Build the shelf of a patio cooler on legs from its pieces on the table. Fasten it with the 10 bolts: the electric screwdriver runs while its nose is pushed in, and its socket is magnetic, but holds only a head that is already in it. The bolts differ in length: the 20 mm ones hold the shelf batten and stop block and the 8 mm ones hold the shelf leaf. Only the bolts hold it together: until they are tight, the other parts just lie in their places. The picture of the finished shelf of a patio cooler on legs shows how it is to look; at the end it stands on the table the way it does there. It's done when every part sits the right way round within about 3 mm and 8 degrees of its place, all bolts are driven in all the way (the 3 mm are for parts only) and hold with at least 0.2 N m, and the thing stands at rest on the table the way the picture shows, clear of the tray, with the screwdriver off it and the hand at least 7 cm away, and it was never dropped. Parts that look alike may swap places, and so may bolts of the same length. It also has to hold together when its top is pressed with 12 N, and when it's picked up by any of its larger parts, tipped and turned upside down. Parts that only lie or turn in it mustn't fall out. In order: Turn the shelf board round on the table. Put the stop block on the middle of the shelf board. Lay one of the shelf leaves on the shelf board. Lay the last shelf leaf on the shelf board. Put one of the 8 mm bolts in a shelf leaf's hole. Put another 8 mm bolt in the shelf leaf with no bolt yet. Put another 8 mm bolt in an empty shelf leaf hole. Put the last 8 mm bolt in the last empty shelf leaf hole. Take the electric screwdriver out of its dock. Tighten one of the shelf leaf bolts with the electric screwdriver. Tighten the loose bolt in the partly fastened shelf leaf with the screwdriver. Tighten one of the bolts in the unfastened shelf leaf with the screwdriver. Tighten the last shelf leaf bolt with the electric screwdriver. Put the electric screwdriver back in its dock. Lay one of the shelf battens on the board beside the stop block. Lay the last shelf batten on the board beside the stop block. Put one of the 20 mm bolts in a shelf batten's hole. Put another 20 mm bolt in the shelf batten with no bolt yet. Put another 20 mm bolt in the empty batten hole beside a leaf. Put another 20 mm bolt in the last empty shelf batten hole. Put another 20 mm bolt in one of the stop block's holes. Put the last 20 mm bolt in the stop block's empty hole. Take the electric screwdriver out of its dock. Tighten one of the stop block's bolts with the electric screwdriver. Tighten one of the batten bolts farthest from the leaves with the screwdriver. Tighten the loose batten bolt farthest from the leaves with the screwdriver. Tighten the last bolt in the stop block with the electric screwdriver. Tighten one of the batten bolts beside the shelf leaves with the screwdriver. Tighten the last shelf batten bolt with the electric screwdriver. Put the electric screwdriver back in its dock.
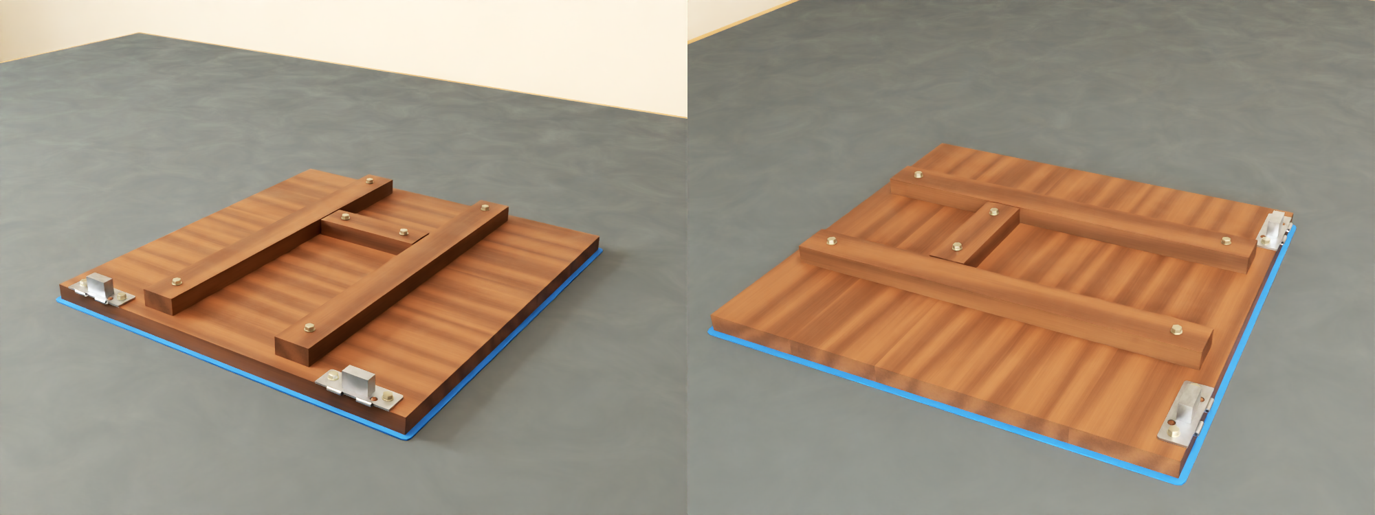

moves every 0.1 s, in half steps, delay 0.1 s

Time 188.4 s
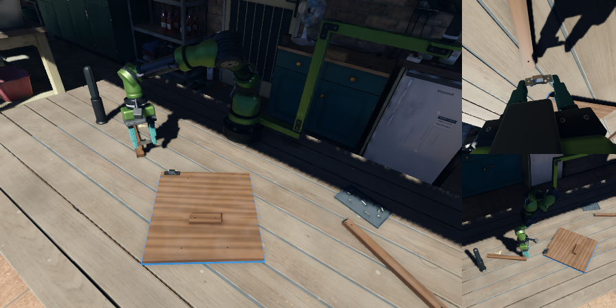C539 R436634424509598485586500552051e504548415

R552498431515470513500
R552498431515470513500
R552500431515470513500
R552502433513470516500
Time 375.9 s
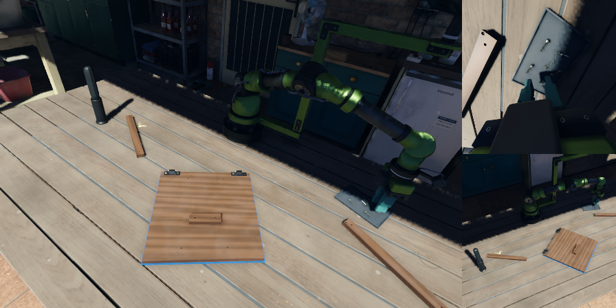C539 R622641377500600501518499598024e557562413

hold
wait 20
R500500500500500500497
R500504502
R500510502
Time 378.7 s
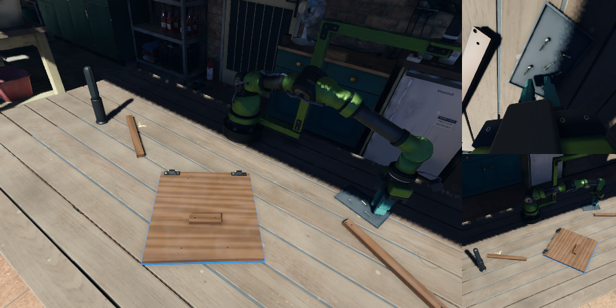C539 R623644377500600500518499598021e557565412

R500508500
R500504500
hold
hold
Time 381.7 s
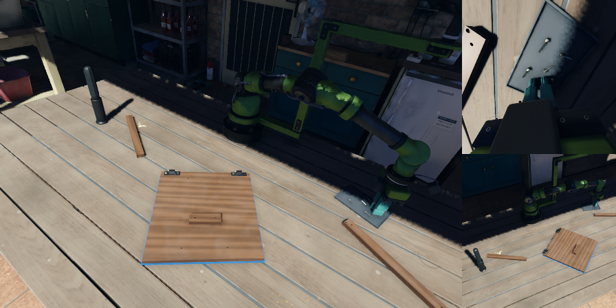C539 R623647377500600500518500598011e557566411

R496490501
R488480500500494500500
R478472502500488500500
R460470504500480500500
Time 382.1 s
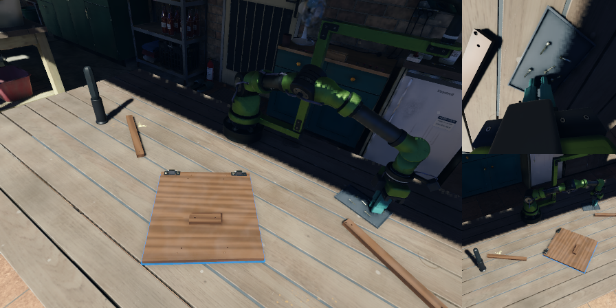C539 R621645377500600500515500599011e556564411

R440470504500472500500e440458496
R425474505500468500500
R421480503500466500500
R418486506502466502500
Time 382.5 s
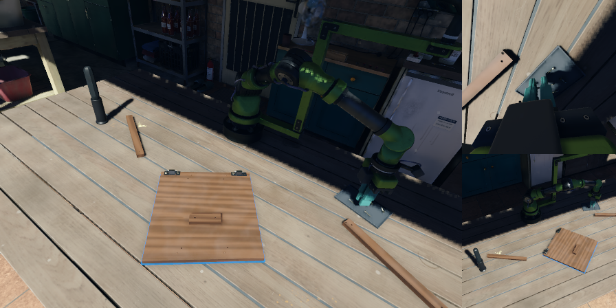C539 R609639378501600500496500600011e544555411

R414490507502466502500e428470506
R412494507500464500500
R407496506500464500500
R403496507502464502500
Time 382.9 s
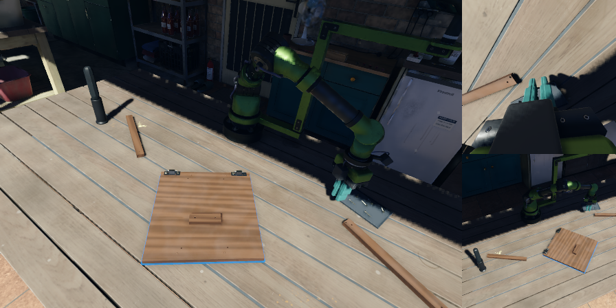C539 R591636380501600500469500595011e528547413

R404498509502464502500e427478523
R404498509500464502500
R402498507500464502500
R403500507500464502500
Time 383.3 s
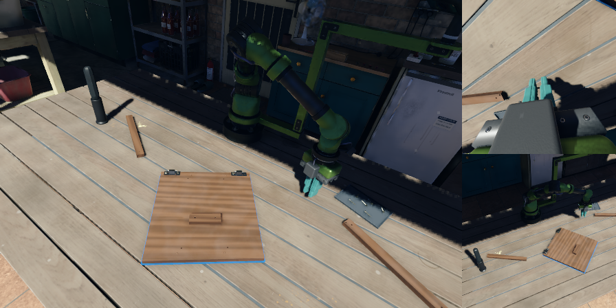C539 R569636381500600500445500583011e512541419

R407504506500464500500e435492531
R407504506502466500500
R405504504502466502500
R407506504500466502500
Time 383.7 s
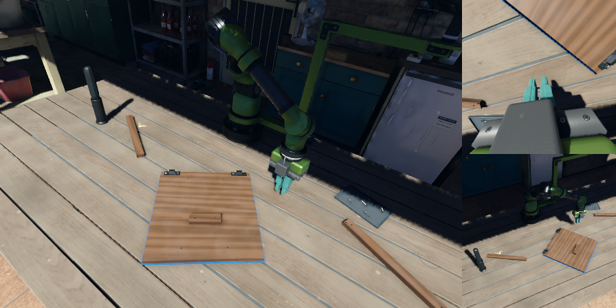C539 R546636383500600500422500563011e498538426

R409510504500466500500
R415514504500466500500e451508528
R424518507500468502500
R438522506500472502500
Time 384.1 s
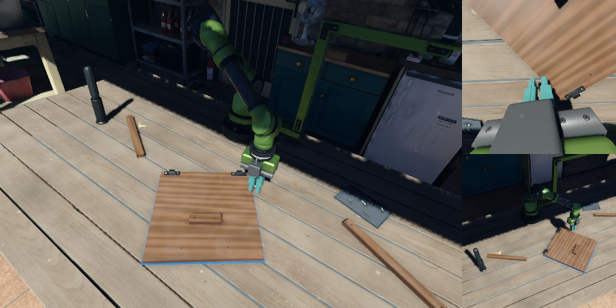C539 R527639384500600500409500541011e487538434

R452522503500476502500
R470518502500484500500
R488514502
R498510500
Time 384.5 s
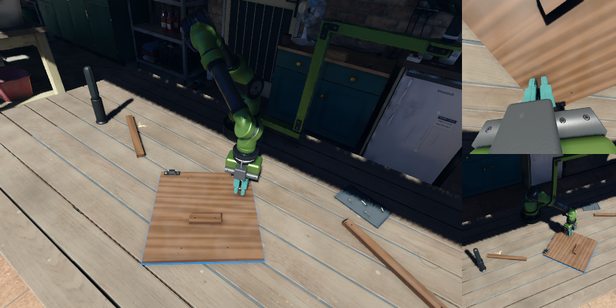C539 R518643385500600500404500527011e481540437

R500506500500500502500
R500504500
hold
hold
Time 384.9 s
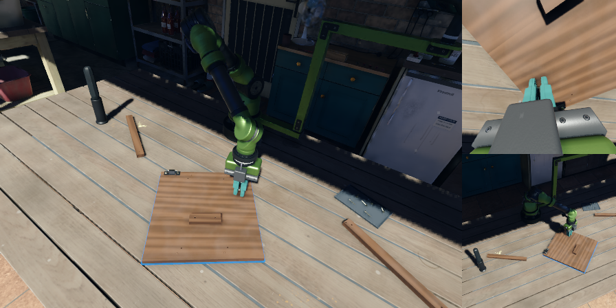C539 R518644385499600500404499527011e481541436

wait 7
R500500500500500500508
hold
hold
hold
hold
hold
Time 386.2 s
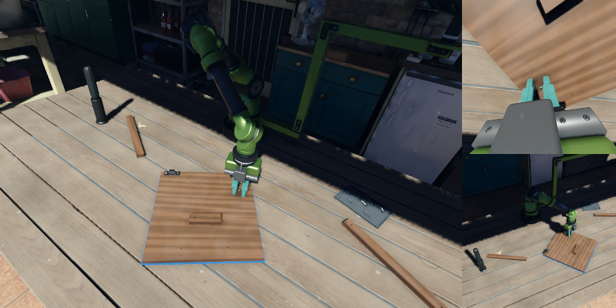C539 R518644385499600500404499527019e481541436

hold
hold
hold
hold
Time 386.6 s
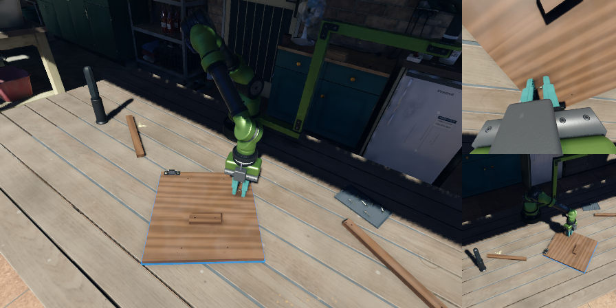C539 R518644385499600500404499527019e481541436

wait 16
R500498500
R500494500502504500505
R500488500505508497500
R500486500509514496500
R500488500513520495500
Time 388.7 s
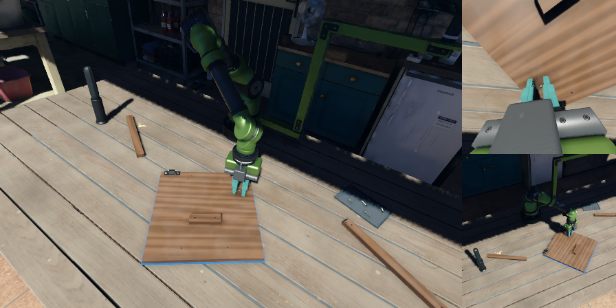C539 R518643385500600502404500530019e481541436

R500490500515524495500e490514492
R500492500517528493497
R500492502518530490500
R500492502516530491500
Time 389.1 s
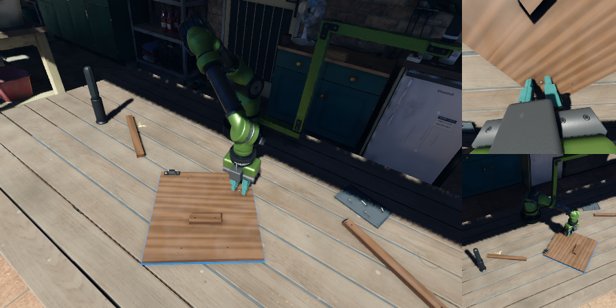C539 R518641385505599511410500543024e479543435

R500494500516528489500
R500494500516528487500
R500492502516530487500
R500492502514530487500
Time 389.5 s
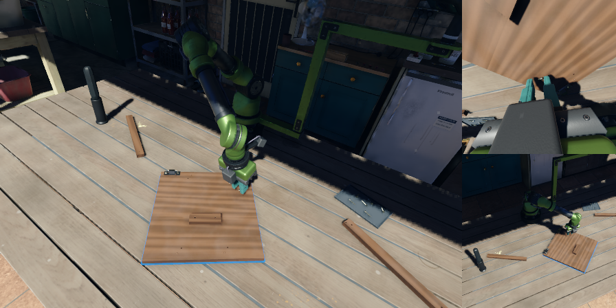C539 R518639385519596522424500564021e477547434

R502492500514528487500
R502494500513528485500e475520507
R500494500511528484500
R502494502509528484500
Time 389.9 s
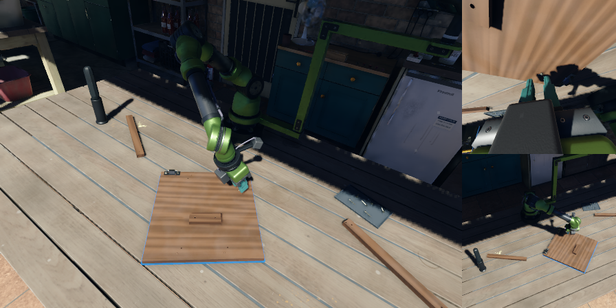C539 R518637386534590526440500580021e473550435

R502496502509528484500
R502496500509530482500
R500496500509530482500
R500494502507528482500
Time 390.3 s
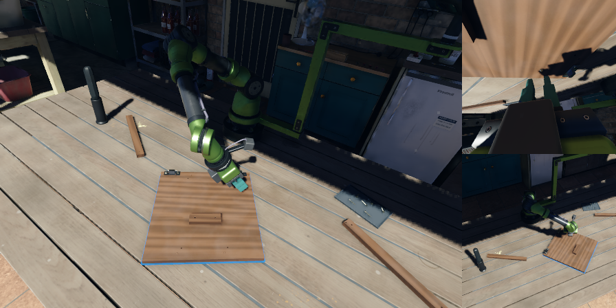C539 R518636386549584524456500590021e467553438

R502494502506528480500
R502496502504528481500e467524531
R502496502504528481500
R502498502502528481500
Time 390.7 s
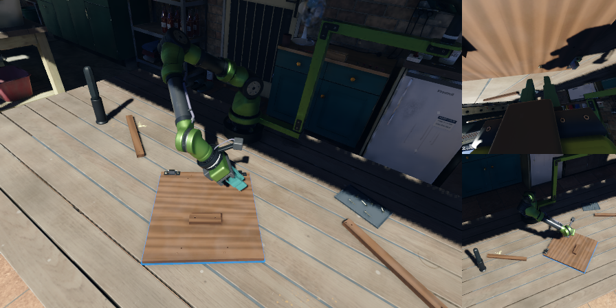C539 R519635386566574514480500598021e461557445

R502498502500528482500
R502498502500528480500
R500500500500528480500
R500500500498528482500
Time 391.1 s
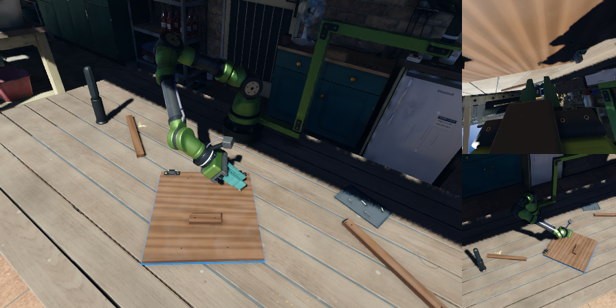C539 R519634386578563499501500600021e456562453

R500500500498526482500
R500504500499522484500
R500506500498518488500
R500506500498512492500
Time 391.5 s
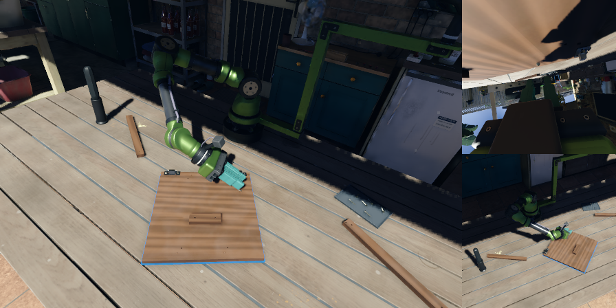C539 R519635386584552483520500598021e451567461

R500506500499506496500
hold
hold
hold
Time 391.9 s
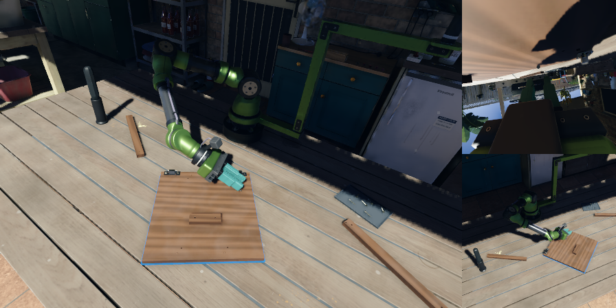C539 R519636386584548477526500597021e450570464

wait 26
R500502500500500500492
R500506502
R501510504
R503516505e494518501
R503520505500498500500
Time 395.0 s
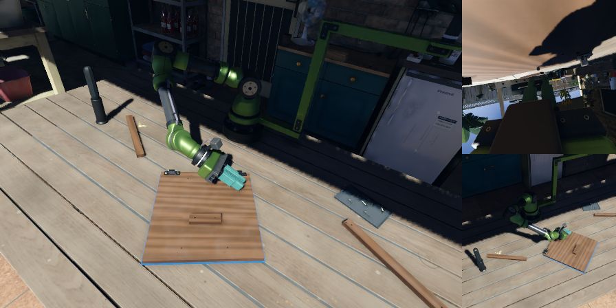C539 R519637386584548477526500597013e449571464

R503518504
R500514502
R498510500
R498506500
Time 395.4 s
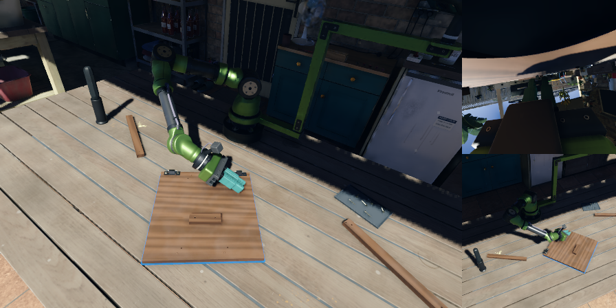C539 R519641387585548478525500597013e448574463

hold
R500502500
R500502500500500500488
hold
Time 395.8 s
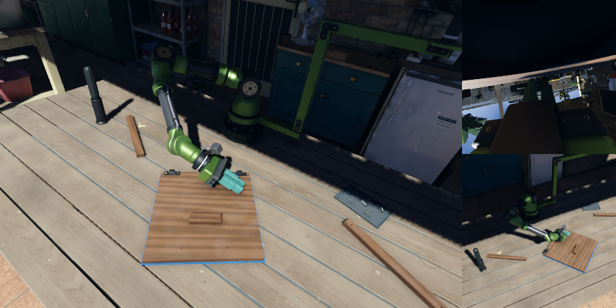C539 R519642387585548478525500597013e448574463

hold
hold
hold
hold
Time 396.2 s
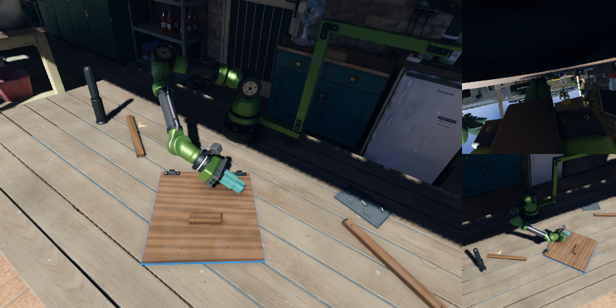C539 R519642387585548478525500597006e448575463

hold
hold
hold
hold
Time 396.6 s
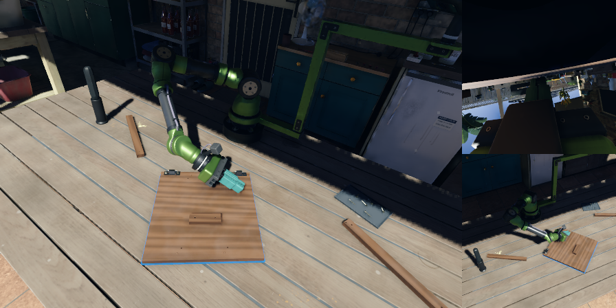C539 R519642387585548478525500597006e448575463

hold
hold
hold
hold
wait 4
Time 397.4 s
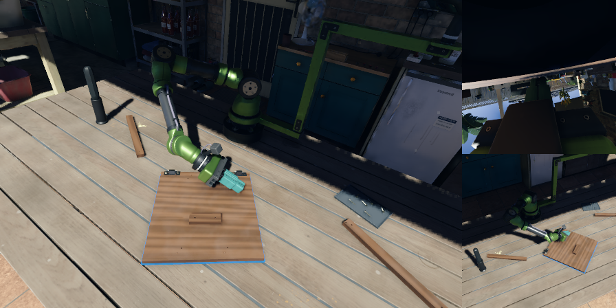C539 R519642387585548478525500597006e448575463

hold
hold
hold
R500498500
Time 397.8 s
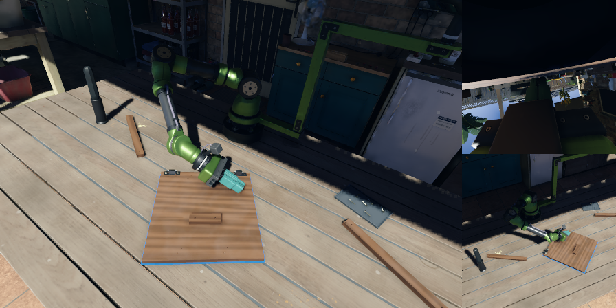C539 R519642387585548478525500597006e448575463

R500492500500500502500
R500484500501500506500
R500478502502500512500
R501478506506498519500
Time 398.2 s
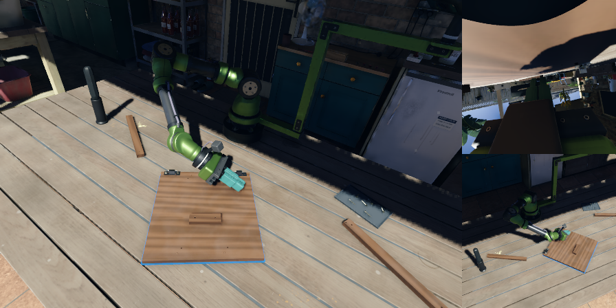C539 R519639387583551478525500597006e449572463

R504480507507498525500
R504482509508496529500
R504484511508496531500
R503486514507498533500
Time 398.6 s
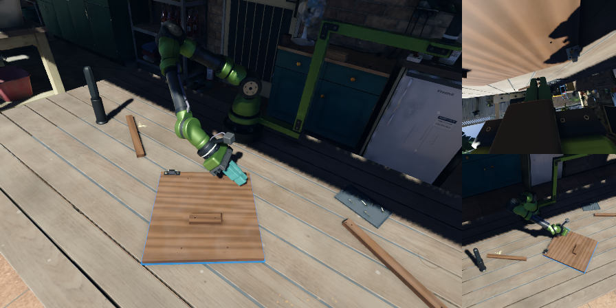C539 R520635389572567483523499597006e456556461

R503490516507498533500
R504492520509496533500
R506492521509496533500e570436494
R506492521507496533500
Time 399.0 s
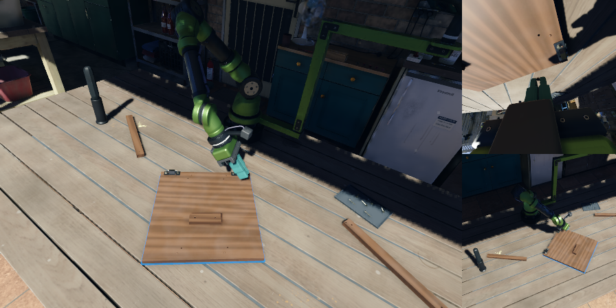C539 R521633393553584489521499598006e470539459

R507496523507496533500
R507498523509498535500
R506498521509498535500
R506498521507496533500
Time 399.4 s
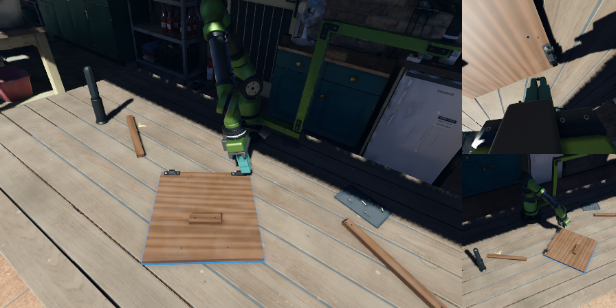C539 R522632398529596495519499598006e488527457

R506500521507496533500
R504500522507498533500
R504500522507498533500
R505502517507498533500
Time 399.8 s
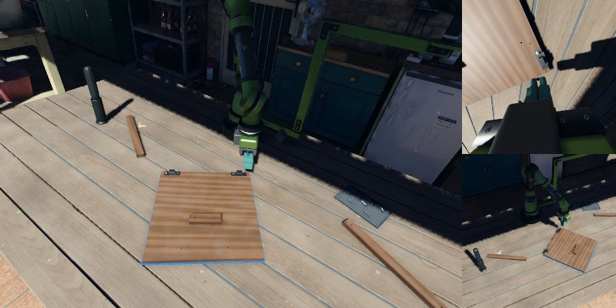C539 R524632403504600501518498598006e504521456

R505504515506498531500
R502508512505498526500
R502512508502498520500
R501510504501498514500
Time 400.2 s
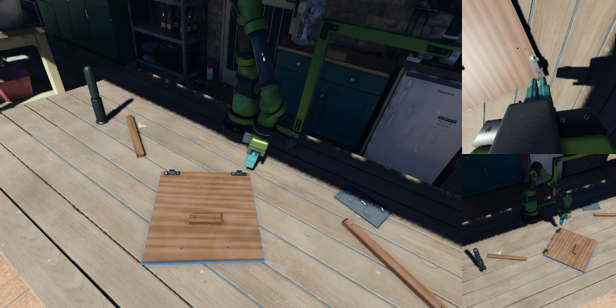C539 R524633406483598505516498599006e511520452

R500508502
hold
hold
hold
hold
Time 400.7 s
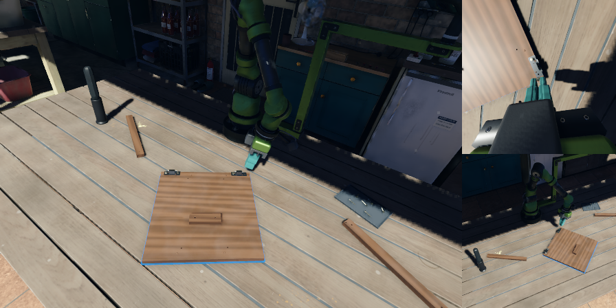C539 R525634406478597505516498599006e511521449

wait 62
R500502500
R500508500
R502516500
R502522500
R500528500e486514470
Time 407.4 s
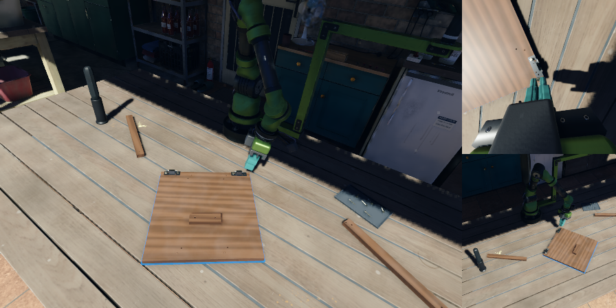C539 R525636406478597505516498599006e511522447

R500526500
R500522500
R500514500
R500508500
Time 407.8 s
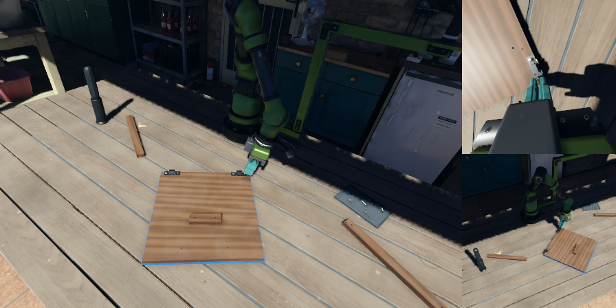C539 R525642406478597505516498599006e508525442

R500504500
R500504500
R498502500
R496502501
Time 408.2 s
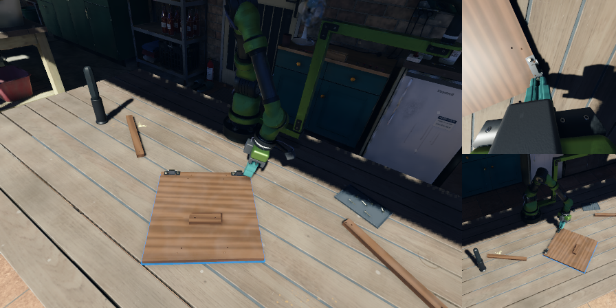C539 R525643406478597505516498599006e508526441

R498500498
R497500496
R499500496
R502500498
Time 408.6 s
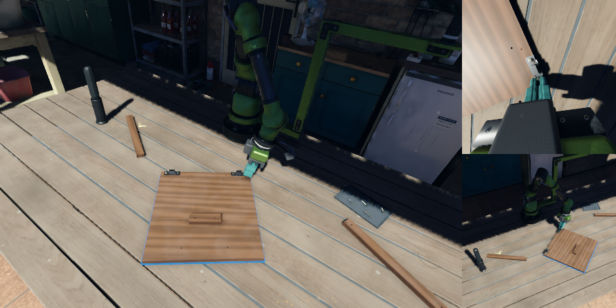C539 R525643406479598506516498599006e508526440

hold
R502500500
hold
R500500502
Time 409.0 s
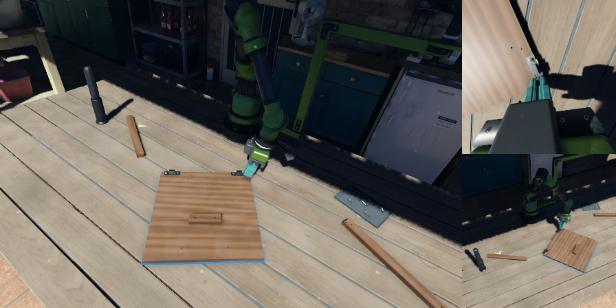C539 R525643406478597505516498599006e508526440

R498500502
R496500501
R498502498
hold
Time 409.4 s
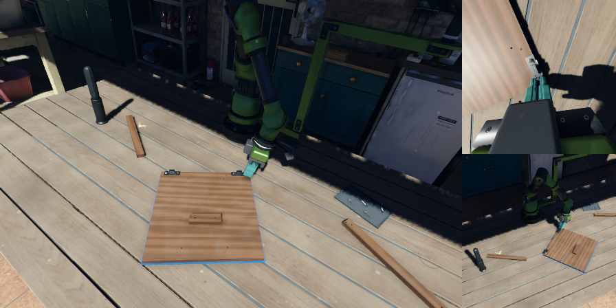C539 R525643406478597505516498599006e508526441

R500500498
hold
R502500498
hold
